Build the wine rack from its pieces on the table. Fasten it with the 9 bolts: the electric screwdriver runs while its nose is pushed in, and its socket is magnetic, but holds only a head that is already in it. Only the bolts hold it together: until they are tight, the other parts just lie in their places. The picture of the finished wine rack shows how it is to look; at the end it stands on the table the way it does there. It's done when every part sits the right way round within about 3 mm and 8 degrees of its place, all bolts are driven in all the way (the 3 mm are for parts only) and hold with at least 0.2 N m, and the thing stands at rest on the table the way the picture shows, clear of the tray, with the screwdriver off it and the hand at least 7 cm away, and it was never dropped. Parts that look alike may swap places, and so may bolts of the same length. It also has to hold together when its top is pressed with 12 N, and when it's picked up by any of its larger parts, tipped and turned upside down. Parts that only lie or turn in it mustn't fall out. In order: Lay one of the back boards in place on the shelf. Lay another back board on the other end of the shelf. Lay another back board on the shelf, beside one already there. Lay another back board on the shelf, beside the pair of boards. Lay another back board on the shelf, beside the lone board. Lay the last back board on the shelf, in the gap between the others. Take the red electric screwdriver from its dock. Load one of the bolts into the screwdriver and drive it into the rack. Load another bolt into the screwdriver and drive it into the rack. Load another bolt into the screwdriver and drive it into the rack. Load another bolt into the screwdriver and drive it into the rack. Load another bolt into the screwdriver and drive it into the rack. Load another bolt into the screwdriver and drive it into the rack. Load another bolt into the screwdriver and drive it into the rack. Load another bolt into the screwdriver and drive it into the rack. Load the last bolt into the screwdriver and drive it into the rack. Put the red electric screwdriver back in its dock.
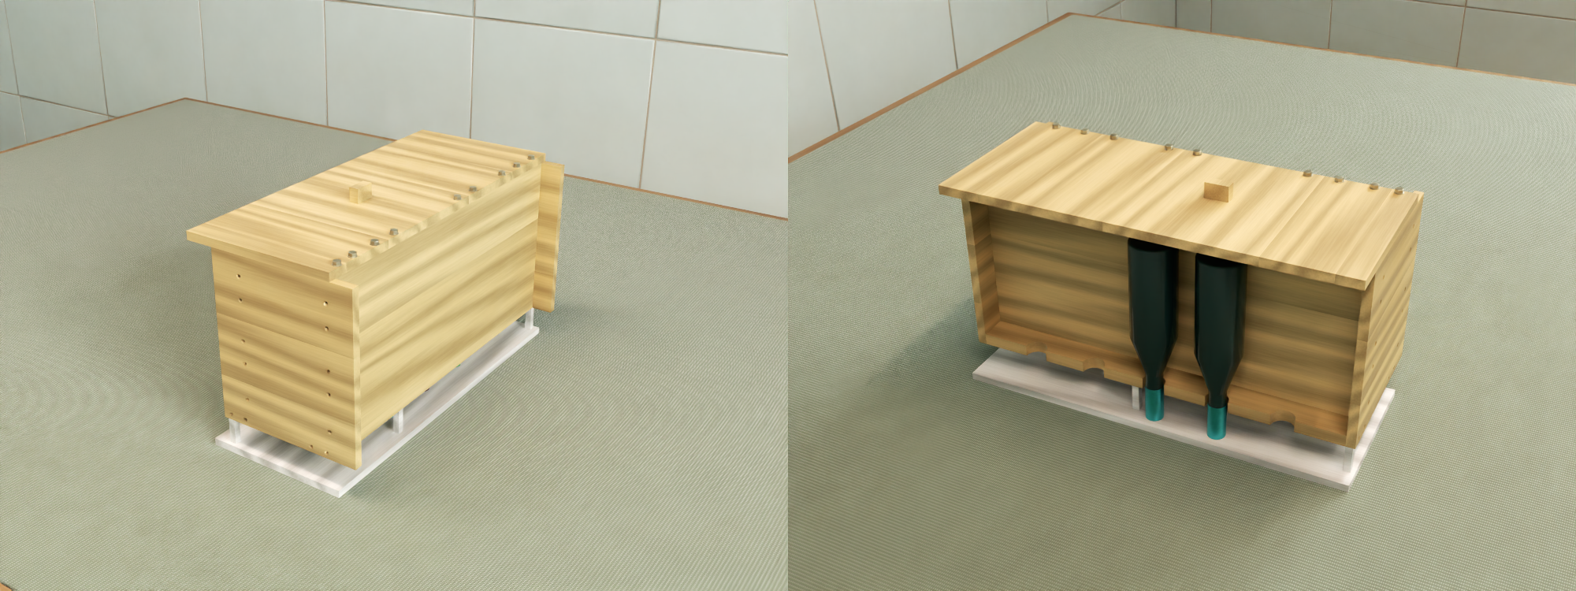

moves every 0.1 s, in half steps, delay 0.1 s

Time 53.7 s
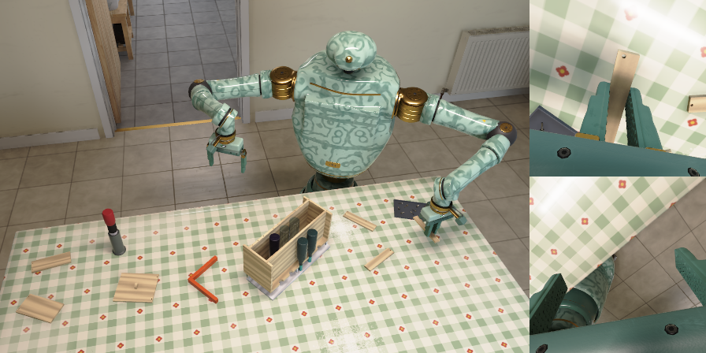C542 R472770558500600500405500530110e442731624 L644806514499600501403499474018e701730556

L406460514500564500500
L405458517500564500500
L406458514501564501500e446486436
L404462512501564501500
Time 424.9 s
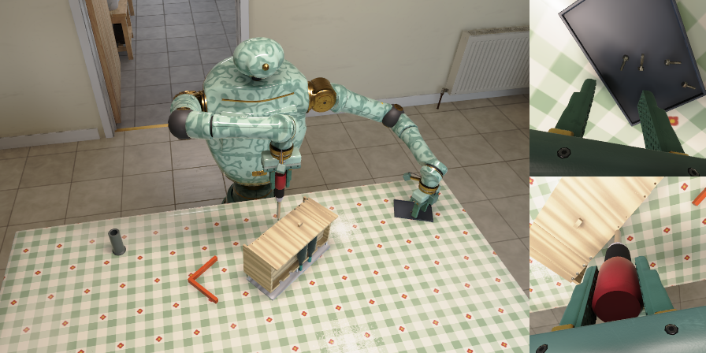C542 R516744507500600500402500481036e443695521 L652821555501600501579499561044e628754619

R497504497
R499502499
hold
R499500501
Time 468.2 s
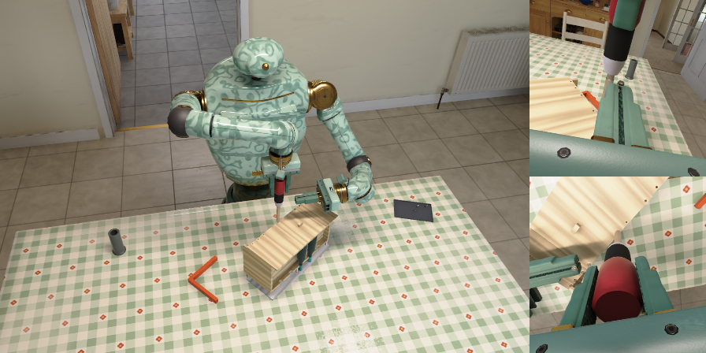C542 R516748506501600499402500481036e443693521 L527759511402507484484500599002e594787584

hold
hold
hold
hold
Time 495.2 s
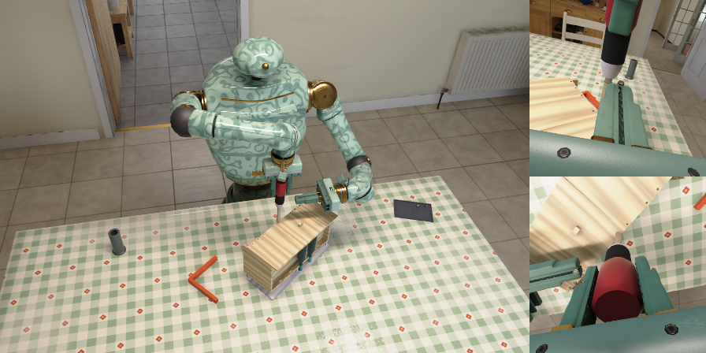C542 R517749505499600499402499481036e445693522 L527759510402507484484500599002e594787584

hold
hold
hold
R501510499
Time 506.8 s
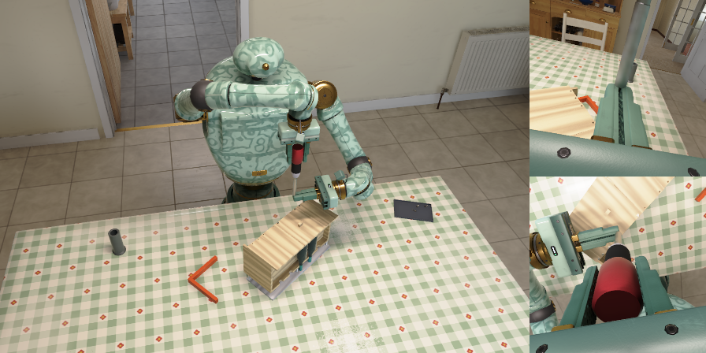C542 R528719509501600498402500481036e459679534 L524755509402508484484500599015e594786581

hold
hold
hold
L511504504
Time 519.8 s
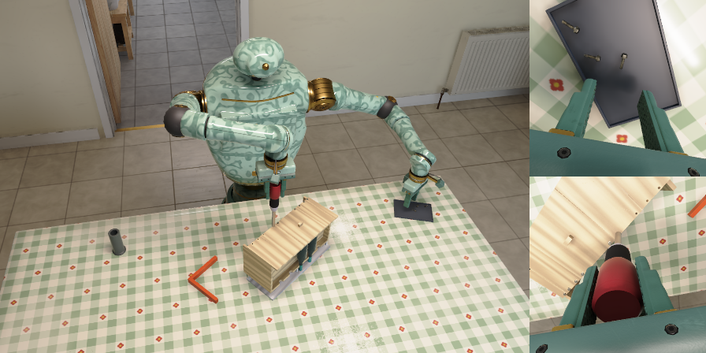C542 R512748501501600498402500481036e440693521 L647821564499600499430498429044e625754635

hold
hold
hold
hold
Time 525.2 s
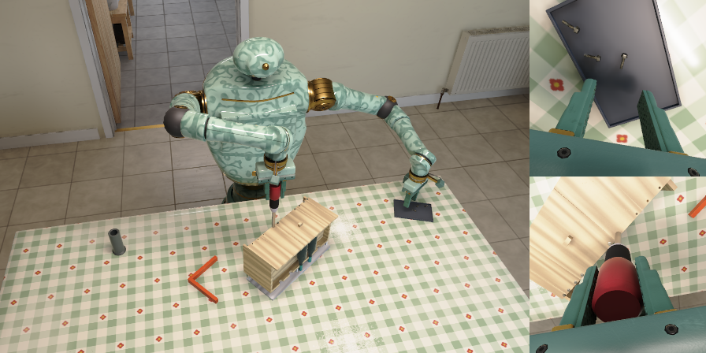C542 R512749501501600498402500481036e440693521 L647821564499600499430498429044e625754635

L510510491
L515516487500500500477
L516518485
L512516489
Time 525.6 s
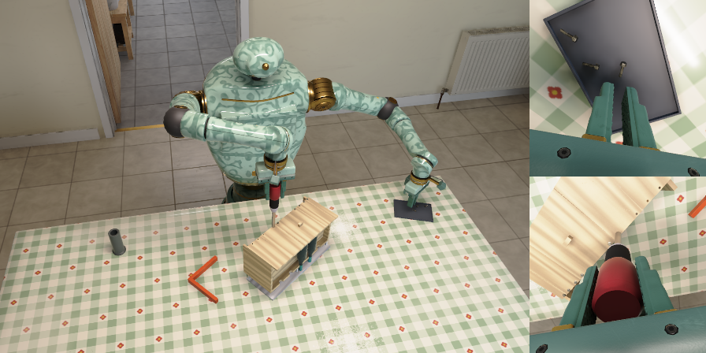C542 R512749501501600498402500481036e440693521 L650824562498600499430498429009e625755631

L506514495
L503514497
L500514497
L499510499
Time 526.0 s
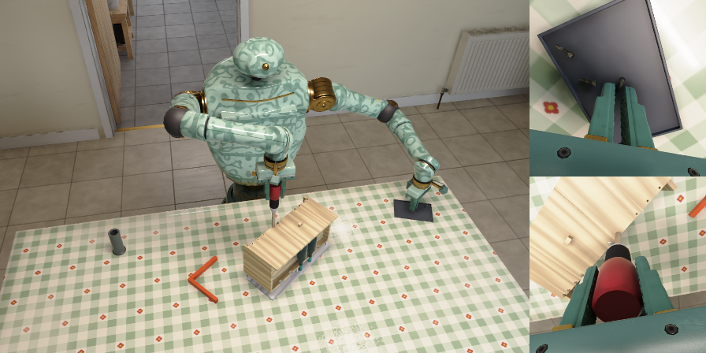C542 R512749501501600498402500481036e440693521 L651827561498600499430498429009e625756629

hold
L500502500
hold
hold
hold
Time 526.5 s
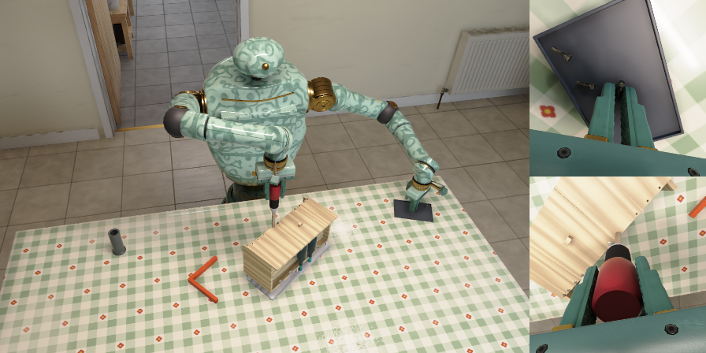C542 R512749501501600498402500481036e440693521 L651827561499600499430498429009e625756629

L500500500
hold
hold
L501500499500500500492
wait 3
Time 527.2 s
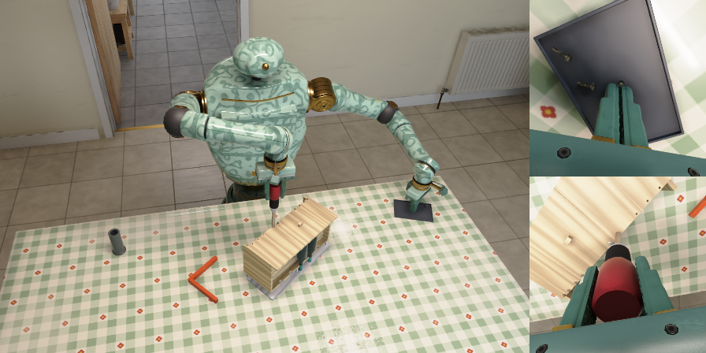C542 R512749501501600498402500481036e440693521 L651827561498600499430498429001e625756629

hold
hold
hold
hold
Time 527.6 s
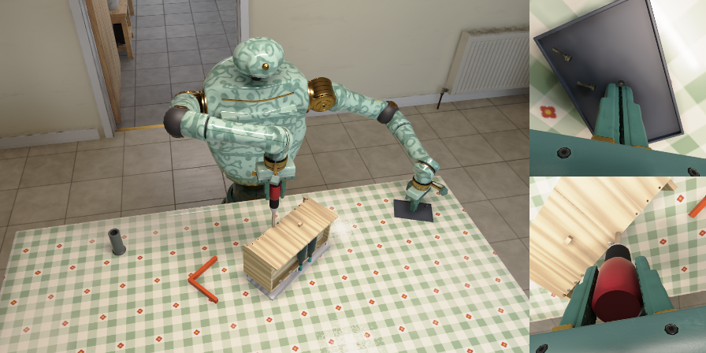C542 R512749501501600498402500481036e440693521 L651827561499600499430498429002e625756629

hold
hold
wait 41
R500506500
R500498500
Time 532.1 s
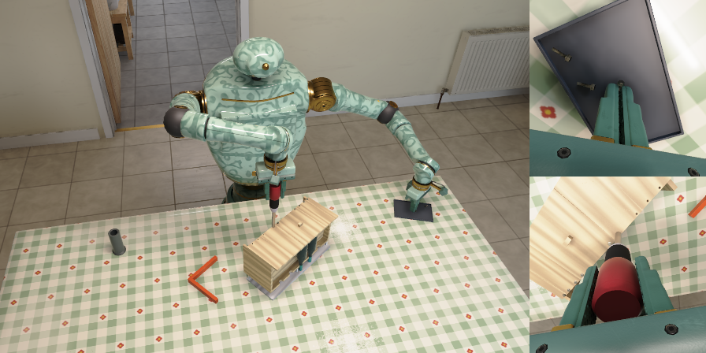C542 R512749501501600498402500481036e440693521 L651827561499600499430498429002e625756629

R500488500
R501478501
R505470506
R517468519 L499500501
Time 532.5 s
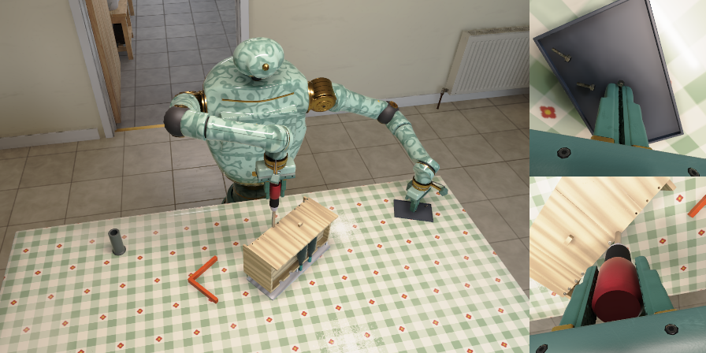C542 R512746501501600498402500481036e440691522 L651827561499600499430499429002e625756629

R530478537
R544488549
R552496556
R553498560
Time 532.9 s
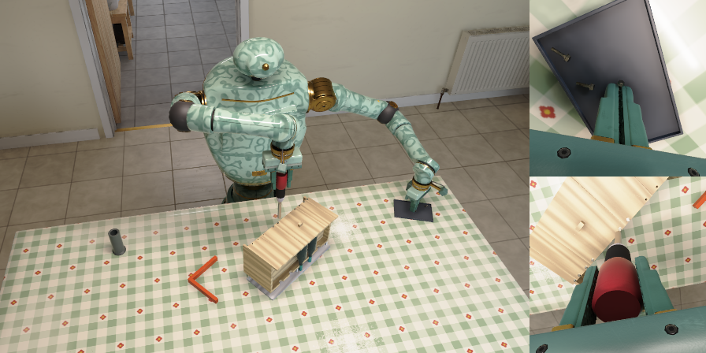C542 R520743509501600498402500481036e448689524 L651827561499600499430498429002e625756629

R547500557
R540504548
R529510533
R516514518
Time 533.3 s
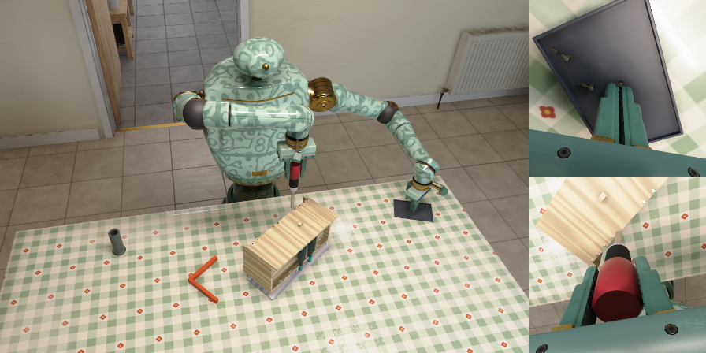C542 R530743520501600498402500481036e455689526 L651827561498600499430498429002e625756629

R505514506
R499508501
hold
hold
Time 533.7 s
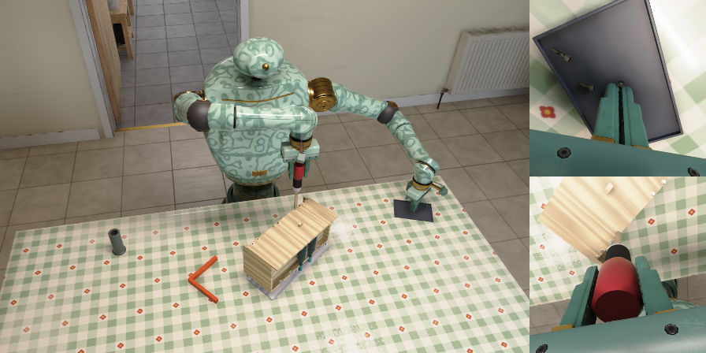C542 R531746521501600498402500481036e456690525 L651827561499600499430499429002e625756629

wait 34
R500502500
R500510500
R500514500
R499514501
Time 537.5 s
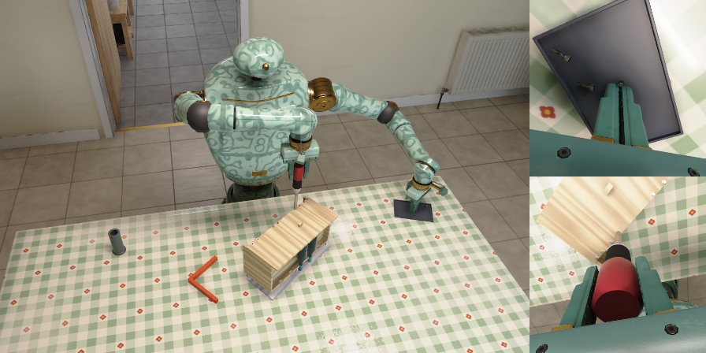C542 R531748521501600498402500481036e456692525 L651827561499600499430498429002e625756629

R500512500
hold
hold
hold
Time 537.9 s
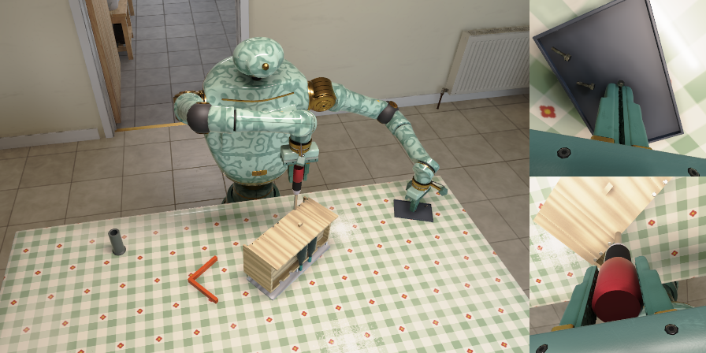C542 R531749521501600498402500480036e456692525 L651827561499600499430498429002e625756629

R500508500
hold
R500508500
R500508500
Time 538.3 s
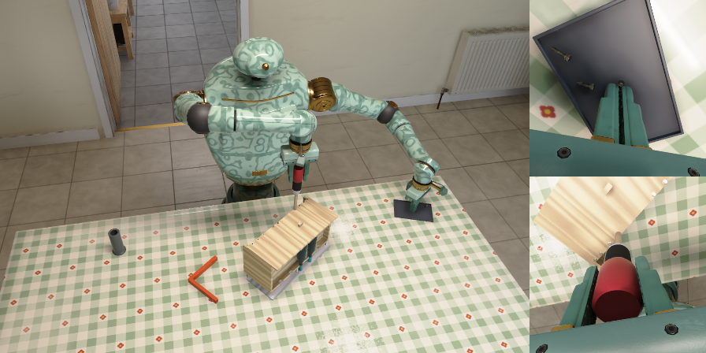C542 R531749521501600498402500481036e456692525 L651827561499600499430498429002e625756629

hold
hold
R500510500
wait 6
R500500500 L500488500500502500500
R499482499 L500470500500504503500
R499458493 L499444499498512510500
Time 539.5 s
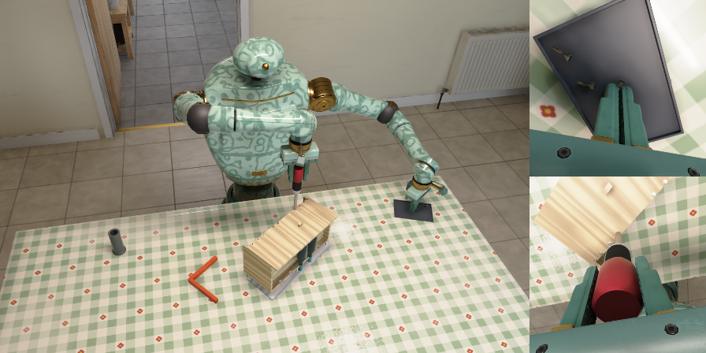C542 R531748521501600498402500481036e456691525 L651825561498600499429498430002e626755630

R497430481 L493418498495528518500
R492414473 L479404494491540526500
R486408467 L460406485488544529500
R484412461 L438418472485544529500
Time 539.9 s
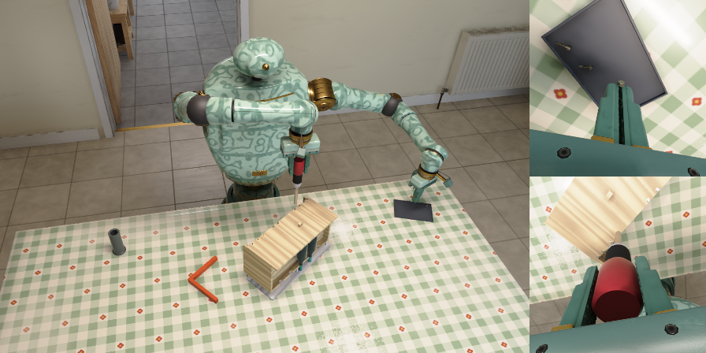C542 R530734517501600499402501481036e456683530 L648808559484599496417484447002e628745630

R484420461 L417434464484544530500e507486486
R488444471 L406448457481544530500
R493474483 L402460456477544528500
R496494493 L399466455474542528500
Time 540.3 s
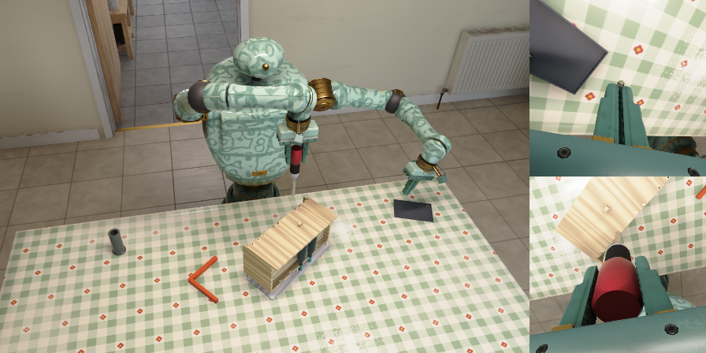C542 R527720509501600499402501481036e457679534 L629795552462592494410461479002e630742627

L398470457473540529500
L399470455471538528500e500516476
L401470451467536526500
L401468449464534526500
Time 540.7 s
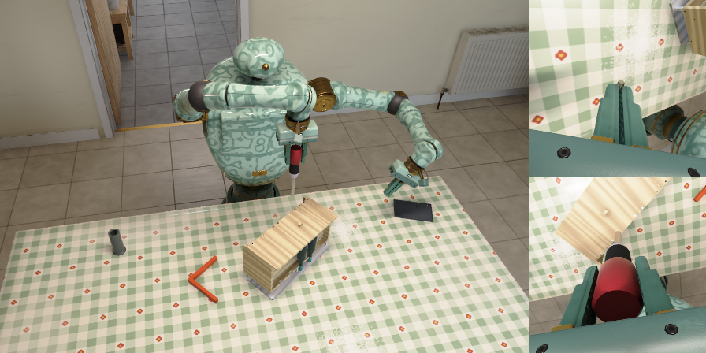C542 R527720509501600498402500481036e457679534 L607788543442581491419444514002e630745622

L403466447463534527500
L402464450462532526500
L402464453460530524500
L401464454457528524500
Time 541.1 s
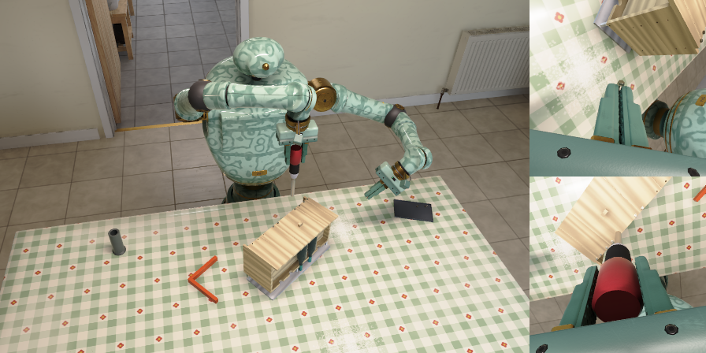C542 R527720509501600498402500481036e457679534 L586780533426566488438438548002e627756613

L400466453456526526500e463572450
L400466453456524526500
L399466455455522524500
L399464455453518523500
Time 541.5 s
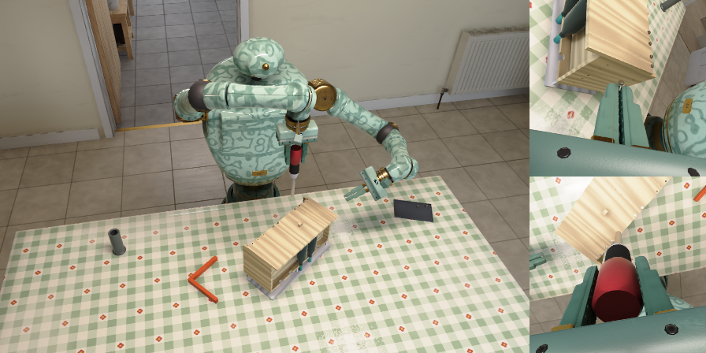C542 R527720509501600498402500481036e457679534 L565773524413547486460448576002e618770602

L402464456452516524500
L405464456450514522500e437556446
L405464456450512522500
L408464459452508521500
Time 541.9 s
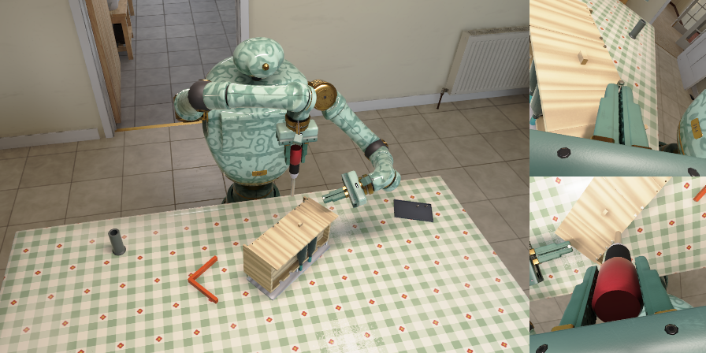C542 R527720509501600498402500481036e457679534 L545765516405526485478473594002e606781591

L410468465456506520500
L424476474466504516500
L447484485480500510500
L471490494490500504500
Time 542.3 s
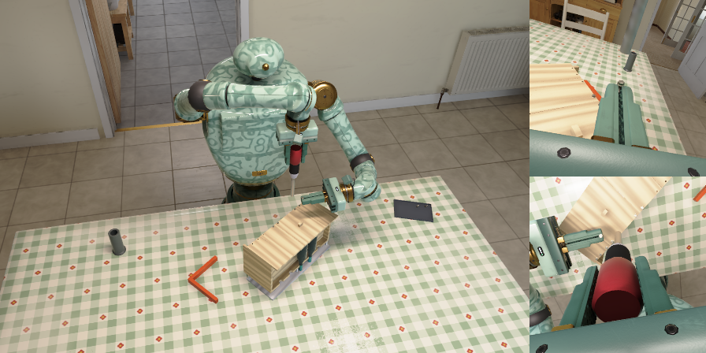C542 R526720509501600498402500481036e457679534 L529760510402509484484497599002e595787584

L487496498
hold
hold
hold
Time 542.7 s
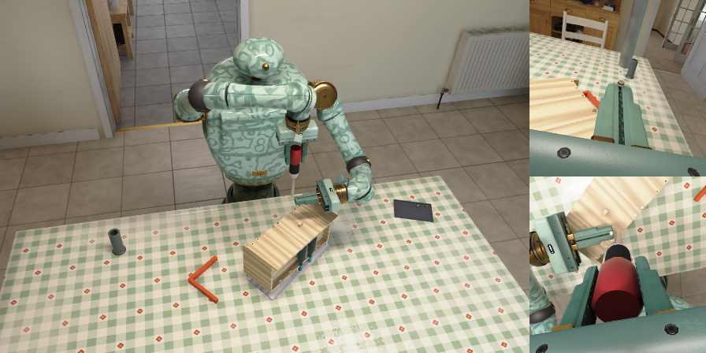C542 R527720509501600498402500481036e457679534 L526759510402507484484499599002e594787583

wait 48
L499498501
L492494499
L482492497
L482490497
L489488499
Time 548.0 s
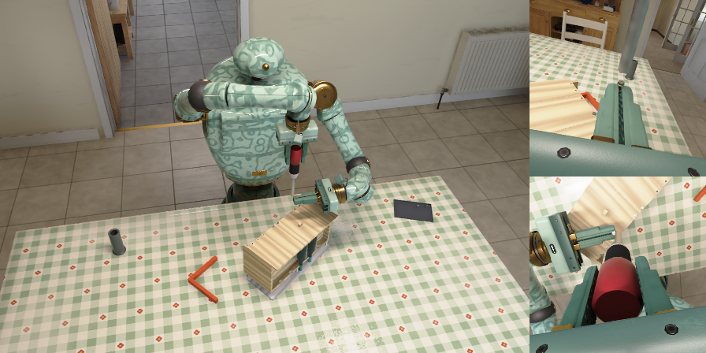C542 R527720509501600498402500481036e457679534 L524758509402507484484499599002e593787582

L496486501
L499488501e492502497
L499488501
L500488503
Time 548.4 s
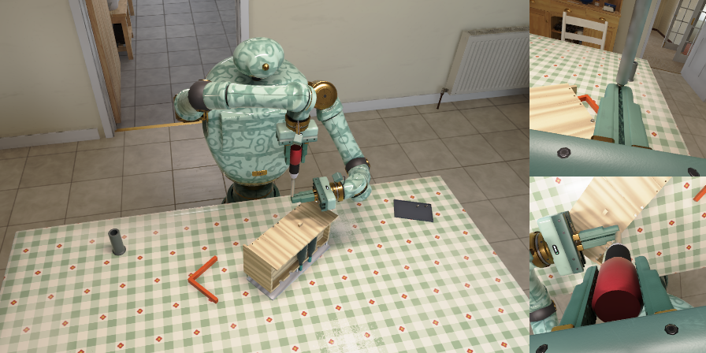C542 R526719509501600498402500481036e457679534 L523756509402508484484499599002e592787581

L500488503
L501486501
L500486500
L499486501
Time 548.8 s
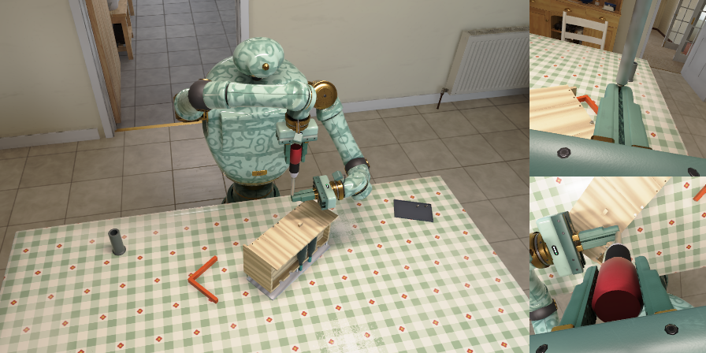C542 R527719509501600498402501481036e457678534 L523755509402508484484499599002e592787580

hold
hold
hold
hold
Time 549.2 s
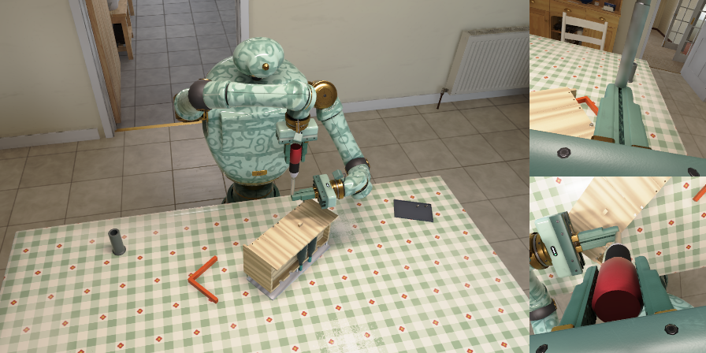C542 R526719509501600498402500481036e457678534 L523754509402508484484499599002e592786580

hold
hold
hold
L501498501
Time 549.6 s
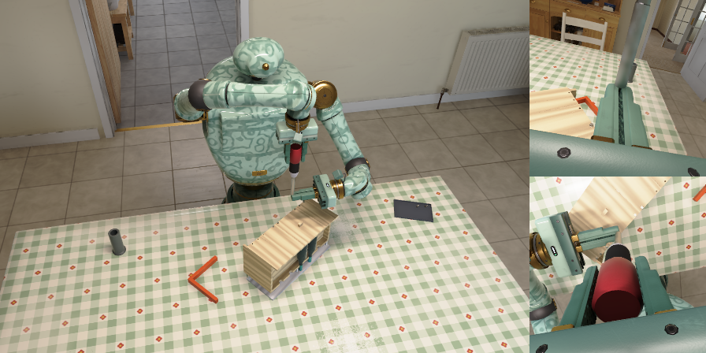C542 R526719509501600498402501481036e457678534 L523754509402508484484499599002e592786580

L501506501
L500508503500498503514
L500504503500498503511
L500500503500500500500
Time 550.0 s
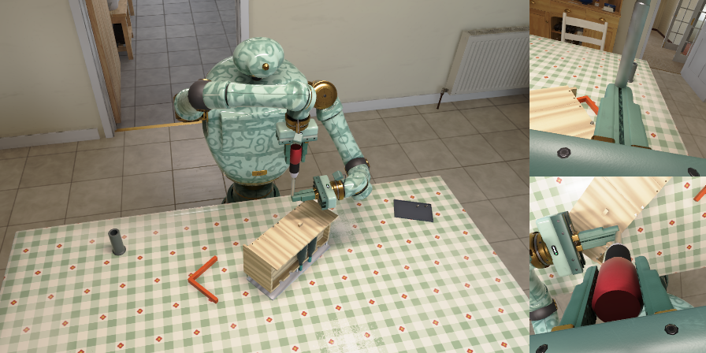C542 R527720509501600498402500481036e457679534 L523755509402507483483499599015e592787581

hold
hold
hold
L507502502
L521506506
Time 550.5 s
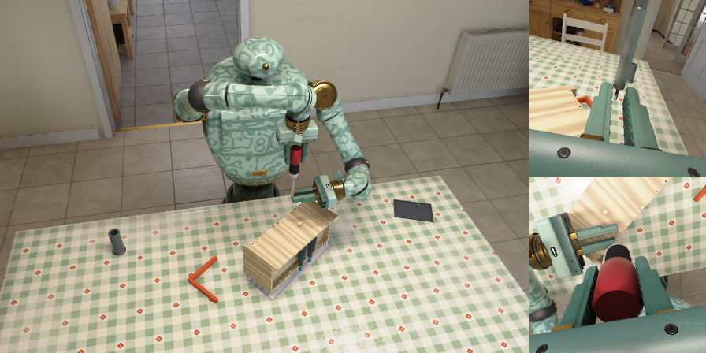C542 R526720509501600498402500481036e457679533 L523755510402507484484499599013e592787581

R490504495 L531506508
R475514484 L532506506
R458528470 L536512511503500495505
R441540461 L548522521508500488500
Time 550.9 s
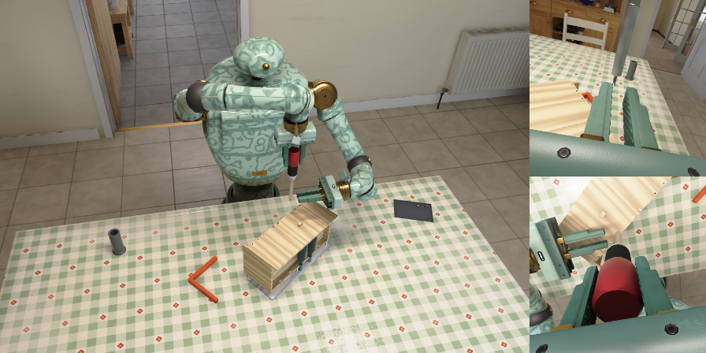C542 R523722506501600498402501481036e452680531 L530757511402508484483499599013e596786585

R433548458 L566532532513498481500
R433548458 L580538542516498475500
R441548461 L586536549517498474500e563462554
R455548470 L589534552517498474500
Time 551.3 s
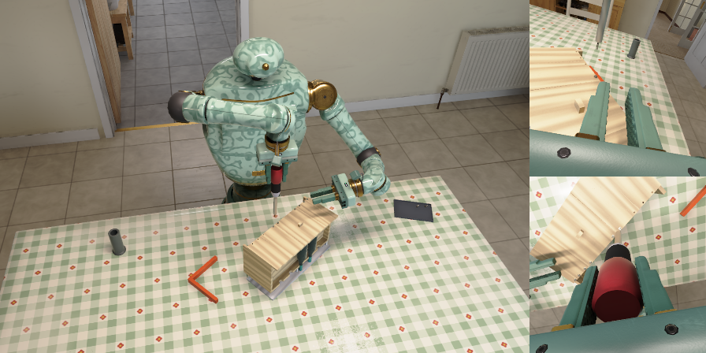C542 R509733497501600498402501481036e439686525 L545764517404524483481493598018e609779595

R471540483 L592536550519498473504
R488530495 L593536548517498471500
R497518500 L592536547516496473500e544444552
L591538545516494473500
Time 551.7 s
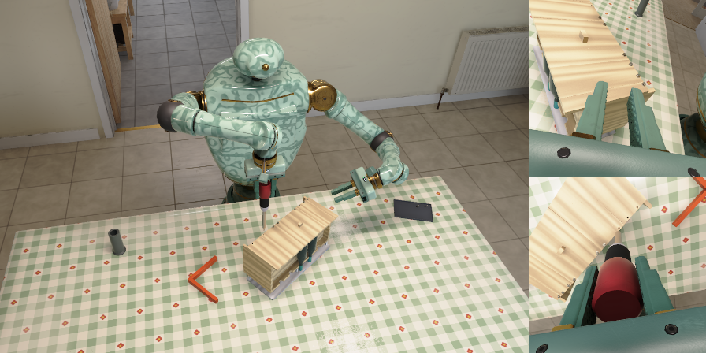C542 R504742494501600498402501481036e435690523 L564772527412544485476485596022e621768607

L591538545516494473504
L591538548516494473500
L592538550516494473503
L593542548515494471500e519440539
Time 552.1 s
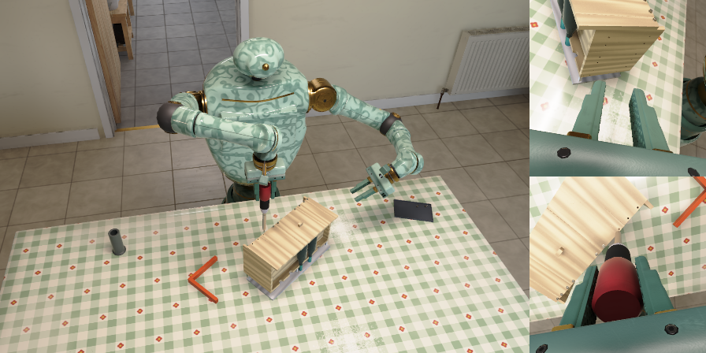C542 R504742494501600498402501481036e435690523 L583780536423562487468480593029e627754618

L592542547515492471500
L591538545515492471500
L589536544515492471504e508462525
L592538544515492471500
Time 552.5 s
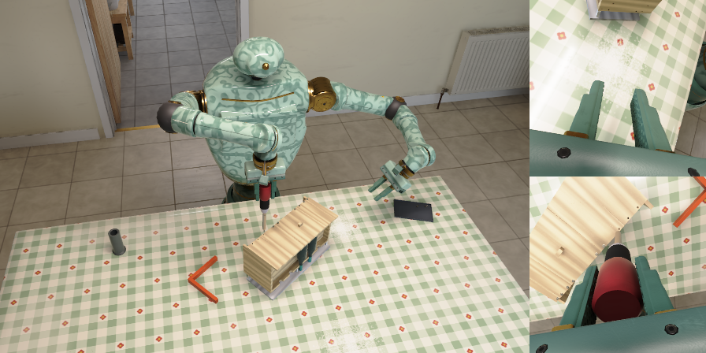C542 R504742494501600498402500481036e435690523 L603789545438578490458478588033e630744625

L592536547515490471500
L590528551513490470500
L592530552510490469505
L595534553510488469500
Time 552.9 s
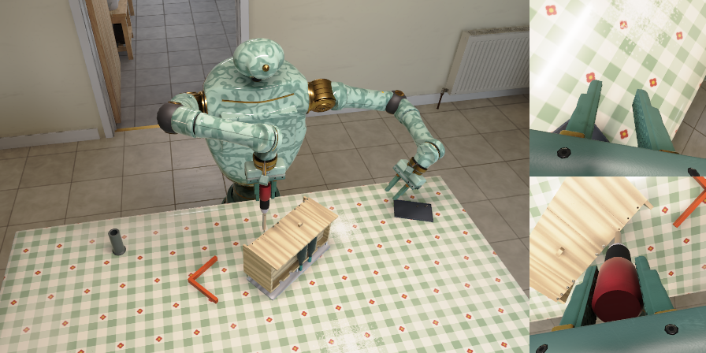C542 R504742494501600498402500481036e435690523 L622796555456589493448480583038e629744630

L597536553512488471500
L597534553512488471500
L596534551510488469504
L596536548509488468500
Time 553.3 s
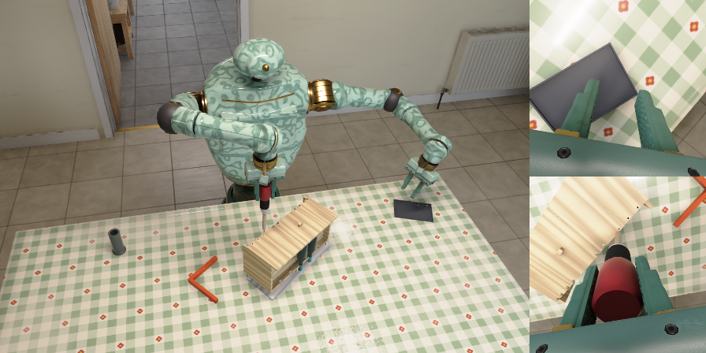C542 R504742494501600498402500481036e435690523 L643804565476597497437487577042e628744634

L581542540509490471500
L556556530506490473500
L534556518504492478500
L515546508502494487500
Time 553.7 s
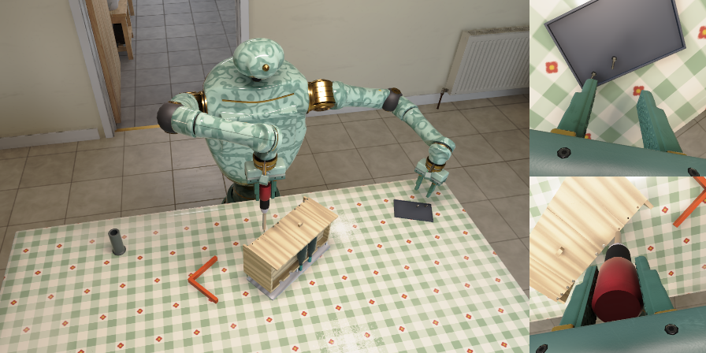C542 R504742494501600498402500481036e435690523 L658815571495600500430496571042e627746635

L504528502500498494505
L500512500
hold
L499500501500500500497
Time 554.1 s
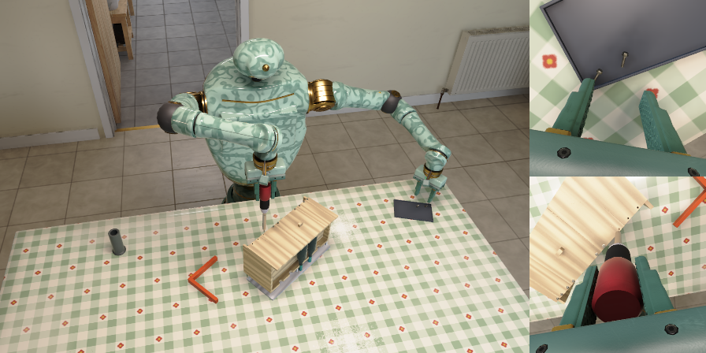C542 R504742494501600498402500481036e435690523 L659820572499600501429498570047e627747634

hold
hold
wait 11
R499502501
R499506499
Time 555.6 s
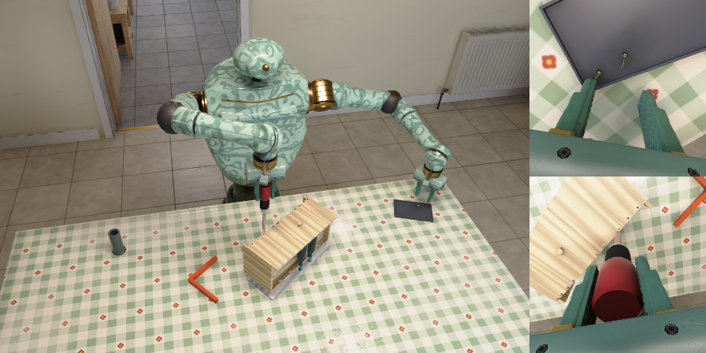C542 R504742494501600498402500481036e435690522 L659820572499600501429498570044e627747634

R499508496
R499506496
R500504500
R499502501
